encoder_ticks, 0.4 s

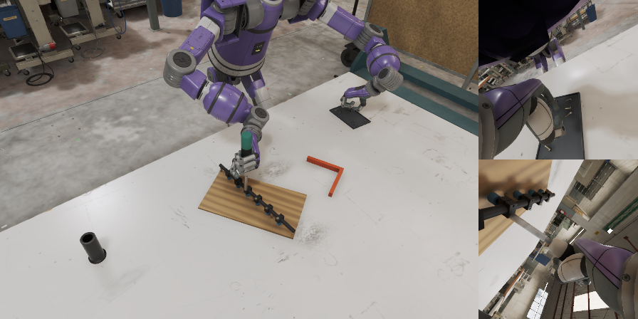R joints 105 61 -103 100 -12 -88 26, 582 -474 927, 12 -99 -4, 99 12 -1, 0, tips 35 64 103, 20 37 68, 6 36 68, -9 34 62. L joints 86 44 -65 84 100 -106 -116, 425 212 784, -2 -1 -100, 92 40 -3, 1, tips 18 -35 107, 18 -59 108, 6 -44 74, -10 -40 66. Torso joints 371. Base. Camera 1149 -800 1596, -61 39 -69, 53 85 1
3240,2737,878,3182,1916,1048,2340,0,35,64,103,20,37,68,6,36,68,-9,34,62,3026,2545,1306,3009,3184,845,723,1,18,-35,107,18,-59,108,6,-44,74,-10,-40,66,371,0,0,2048

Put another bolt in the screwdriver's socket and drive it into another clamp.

3206,2775,893,3212,1870,1042,2453,0,34,64,102,21,45,56,6,43,59,-10,44,54,3014,2548,1294,3005,3160,843,675,2,18,-35,107,18,-59,108,6,-43,74,-10,-40,65,371,0,0,2048
